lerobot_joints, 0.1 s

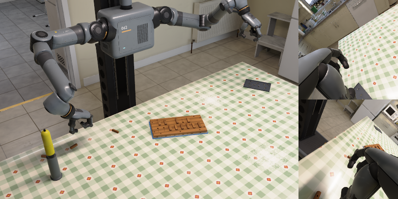R joints 28 97 -44 87 137 -81 -105, 422 -488 93, 0 0 -100, -11 99 0, 29, tips 17 15 108, 27 77 109, 6 44 75, -13 40 66. L joints 17 69 14 115 58 -95 34, 536 453 314, 1 0 -100, -97 -26 -1, 29, tips 17 -15 108, 27 -78 109, 6 -44 75, -13 -40 67. Torso joints 592. Base. Camera 1477 -869 950, -68 48 -55, 59 81 -2
{"right_j1.pos": 28.0, "right_j2.pos": 97.4, "right_j3.pos": -43.7, "right_j4.pos": 87.0, "right_j5.pos": 136.9, "right_j6.pos": -81.2, "right_j7.pos": -105.4, "right_grip.pos": 30, "right_thumb_x.pos": 17.4, "right_thumb_y.pos": 15.3, "right_thumb_z.pos": 107.8, "right_index_x.pos": 26.8, "right_index_y.pos": 77.4, "right_index_z.pos": 108.7, "right_middle_x.pos": 5.6, "right_middle_y.pos": 43.8, "right_middle_z.pos": 74.8, "right_ring_x.pos": -13.1, "right_ring_y.pos": 40.3, "right_ring_z.pos": 66.5, "left_j1.pos": 16.8, "left_j2.pos": 69.0, "left_j3.pos": 13.6, "left_j4.pos": 114.5, "left_j5.pos": 58.5, "left_j6.pos": -95.3, "left_j7.pos": 34.0, "left_grip.pos": 31, "left_thumb_x.pos": 17.3, "left_thumb_y.pos": -14.8, "left_thumb_z.pos": 108.0, "left_index_x.pos": 26.8, "left_index_y.pos": -77.8, "left_index_z.pos": 108.7, "left_middle_x.pos": 5.6, "left_middle_y.pos": -43.8, "left_middle_z.pos": 74.5, "left_ring_x.pos": -13.1, "left_ring_y.pos": -40.2, "left_ring_z.pos": 66.8, "t1.pos": 591.9, "forward.pos": 0.0, "left.pos": 0.0, "turn_left.pos": 0.0}

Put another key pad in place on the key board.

{"right_j1.pos": 25.7, "right_j2.pos": 94.6, "right_j3.pos": -44.6, "right_j4.pos": 79.6, "right_j5.pos": 136.5, "right_j6.pos": -81.4, "right_j7.pos": -109.1, "right_grip.pos": 30, "right_thumb_x.pos": 17.6, "right_thumb_y.pos": 16.1, "right_thumb_z.pos": 107.8, "right_index_x.pos": 26.6, "right_index_y.pos": 76.7, "right_index_z.pos": 108.8, "right_middle_x.pos": 5.6, "right_middle_y.pos": 43.8, "right_middle_z.pos": 74.9, "right_ring_x.pos": -13.3, "right_ring_y.pos": 40.3, "right_ring_z.pos": 66.1, "left_j1.pos": 16.9, "left_j2.pos": 69.1, "left_j3.pos": 13.5, "left_j4.pos": 114.4, "left_j5.pos": 58.5, "left_j6.pos": -95.3, "left_j7.pos": 34.0, "left_grip.pos": 31, "left_thumb_x.pos": 17.4, "left_thumb_y.pos": -14.7, "left_thumb_z.pos": 108.0, "left_index_x.pos": 26.7, "left_index_y.pos": -77.9, "left_index_z.pos": 108.7, "left_middle_x.pos": 5.6, "left_middle_y.pos": -44.5, "left_middle_z.pos": 73.8, "left_ring_x.pos": -13.3, "left_ring_y.pos": -40.2, "left_ring_z.pos": 66.9, "t1.pos": 591.8, "forward.pos": 0.0, "left.pos": 0.0, "turn_left.pos": 0.0}
